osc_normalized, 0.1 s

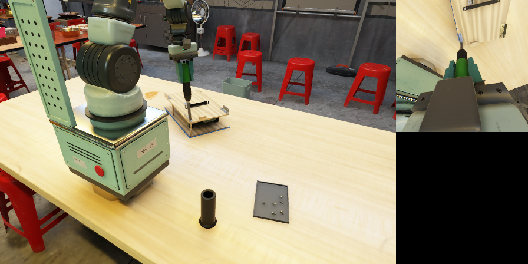R 349 -13 241, -4 -12 -99, 85 -53 3, 30. Camera -430 -567 579, 72 46 -51, 54 -84 -1

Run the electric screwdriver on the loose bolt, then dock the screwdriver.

[0.000, 0.002, 0.003, 0.000, 0.000, 0.000, 1.00]
